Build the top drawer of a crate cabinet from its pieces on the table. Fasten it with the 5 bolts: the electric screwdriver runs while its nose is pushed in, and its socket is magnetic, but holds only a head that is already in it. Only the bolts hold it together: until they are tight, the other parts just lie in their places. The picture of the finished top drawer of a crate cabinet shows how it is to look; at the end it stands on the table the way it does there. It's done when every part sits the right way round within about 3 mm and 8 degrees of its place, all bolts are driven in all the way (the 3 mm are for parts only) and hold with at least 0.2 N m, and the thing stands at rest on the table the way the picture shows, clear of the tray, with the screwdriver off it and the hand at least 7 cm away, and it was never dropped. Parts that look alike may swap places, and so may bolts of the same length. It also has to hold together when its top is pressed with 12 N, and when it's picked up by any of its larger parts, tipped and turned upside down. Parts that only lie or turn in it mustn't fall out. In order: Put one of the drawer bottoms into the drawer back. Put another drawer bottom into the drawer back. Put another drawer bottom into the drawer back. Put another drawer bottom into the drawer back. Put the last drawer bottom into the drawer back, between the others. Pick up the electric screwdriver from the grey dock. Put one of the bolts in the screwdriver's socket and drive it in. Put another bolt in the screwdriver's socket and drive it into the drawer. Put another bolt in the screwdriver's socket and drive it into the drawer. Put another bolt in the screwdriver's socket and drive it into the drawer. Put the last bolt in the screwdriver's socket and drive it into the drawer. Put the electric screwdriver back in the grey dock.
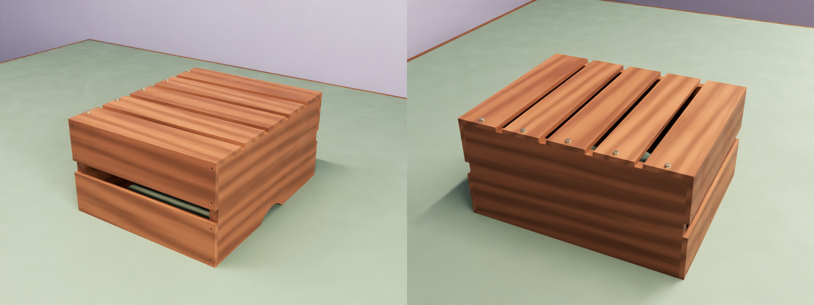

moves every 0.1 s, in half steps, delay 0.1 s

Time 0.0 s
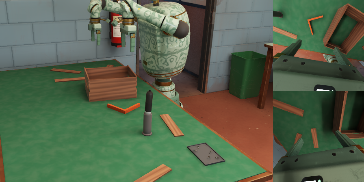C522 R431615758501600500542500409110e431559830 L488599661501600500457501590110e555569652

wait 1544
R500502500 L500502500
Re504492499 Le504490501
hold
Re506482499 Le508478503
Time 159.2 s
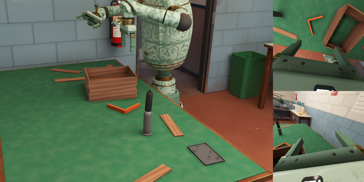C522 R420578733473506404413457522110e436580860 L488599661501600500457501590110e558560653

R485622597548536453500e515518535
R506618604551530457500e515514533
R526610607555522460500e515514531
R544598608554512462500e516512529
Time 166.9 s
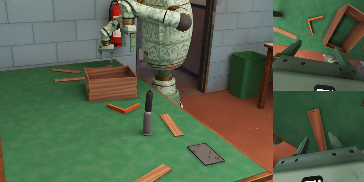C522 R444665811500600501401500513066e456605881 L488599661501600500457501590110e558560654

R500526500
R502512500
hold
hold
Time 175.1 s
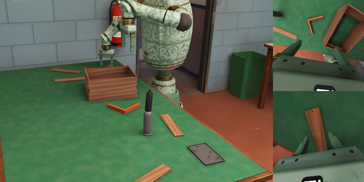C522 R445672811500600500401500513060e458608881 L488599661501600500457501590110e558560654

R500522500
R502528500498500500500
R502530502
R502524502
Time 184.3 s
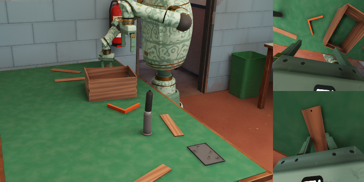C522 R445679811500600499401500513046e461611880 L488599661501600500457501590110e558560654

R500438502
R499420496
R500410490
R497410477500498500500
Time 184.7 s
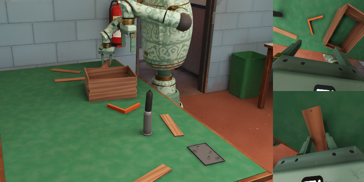C522 R445665810500600499401500513046e457606882 L488599661501600500457501590110e558560654

R494420463500496500500
R490434444502494498500
R489448425502494498500
R485456411500492500500
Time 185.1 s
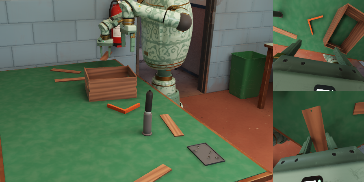C522 R443650801500600500401500510046e449600875 L488599661501600500457501590110e558560654

R485460403498492500500e463498401
R485462401498492500500
R487464401500492502500
R487466401500492502500
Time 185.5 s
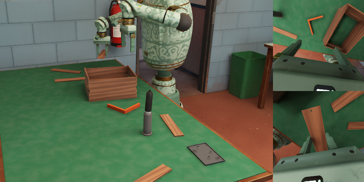C522 R440642781501600500400501505046e441599854 L488599661501600500457501590110e558560653

R487470399498492502500
R485478399498492502500
R488484397498492500500
R488490405498492500500
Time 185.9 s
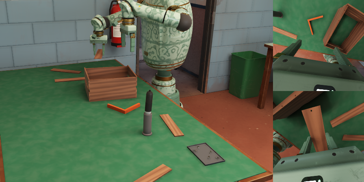C522 R437637762500600500400500499046e438595832 L488599661501600500457501590110e558560653

R488494417498494502500
R489498438498496502500
R492498458498496502500e519504456
R495500477
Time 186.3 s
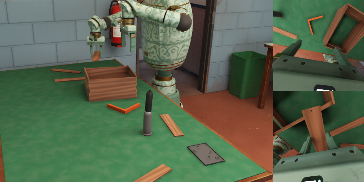C522 R435635743501600500400501494046e442592814 L488599661501600500457501590110e558560653

hold
hold
hold
hold
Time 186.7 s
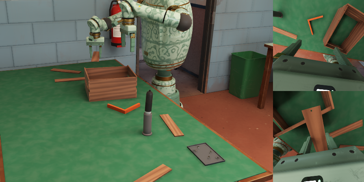C522 R435635741500600499400500493046e444593811 L488599661501600500457501590110e558560654

hold
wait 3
B501503503
B506510513
B511520526
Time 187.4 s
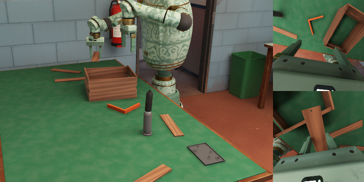C522 R435635740500600499400500493046e444593810 L489598660501600499457501590110e559560653

R501500492 B515529537
B518534544
B518535546
B516532541
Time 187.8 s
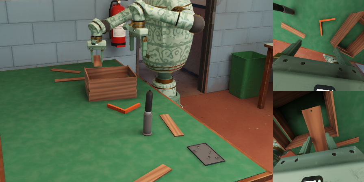C522 R441635712501600500402500482046e442593787 L504599639501600500447501585110e572560642

B514526533
B509517521
hold
hold
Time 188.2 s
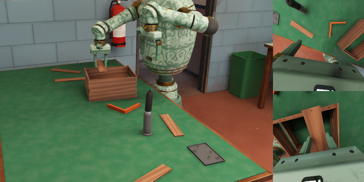C522 R448635692500600500404500474046e443593764 L517599624501600500440500580110e586560633

hold
hold
hold
hold
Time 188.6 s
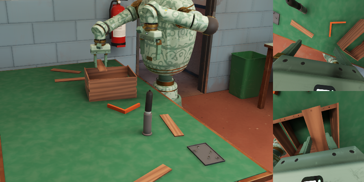C522 R448635693501600499404500474046e443593764 L517599625501600500440501580110e587560632

hold
hold
hold
hold
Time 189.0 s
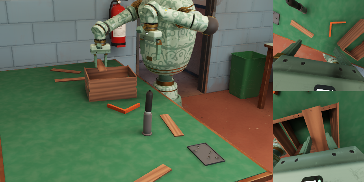C522 R448635693501600499404500474046e443593764 L516599625501600500440501580110e587560632

hold
hold
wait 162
R500502502
R500504502
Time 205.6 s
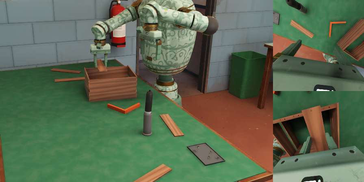C522 R448635693501600499404500474046e443593764 L516599625501600500440501580110e587560632

R500508502
R502510502
R502510502
R502510502
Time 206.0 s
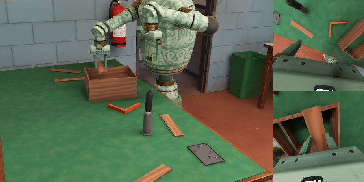C522 R448637693501600499404500474046e443594764 L516599625501600500440501580110e587560632

R500510500
R500510500
R502510500
R502510502
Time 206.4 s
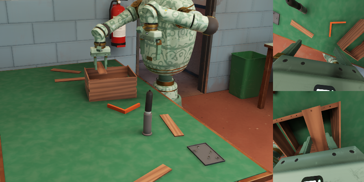C522 R448639693501600500404500474046e444596764 L516599625501600500440501580110e587560632

R502510502
R500510502
R500510500
R500508500
